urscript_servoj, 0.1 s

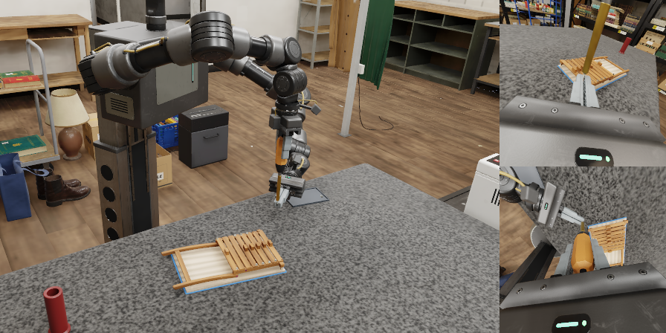R joints 114 0 -114 84 -71 27 -59, 541 -37 276, -1 -3 -100, 78 -62 1, 31. L joints 60 27 -107 83 14 20 -118, 539 -28 98, 17 -97 -16, -98 -18 0, 2. Torso joints 744. Base. Camera 1051 -1158 829, -43 79 -44, 86 50 5
servoj([1.9948, 0.0006, -1.9858, 1.4611, -1.2359, 0.4766, -1.0280]) # right
rq_move(183) # right
servoj([1.0533, 0.4702, -1.8648, 1.4556, 0.2420, 0.3457, -2.0634]) # left
rq_move(250) # left
set_torso([0.744])
set_base([0.000, 0.000, 0.0000])

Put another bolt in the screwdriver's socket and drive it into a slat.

servoj([1.9905, 0.0039, -1.9919, 1.4488, -1.2335, 0.4823, -1.0432]) # right
rq_move(255) # right
servoj([1.0520, 0.4714, -1.8630, 1.4571, 0.2465, 0.3490, -2.0633]) # left
rq_move(247) # left
set_base([0.000, 0.000, 0.0001])
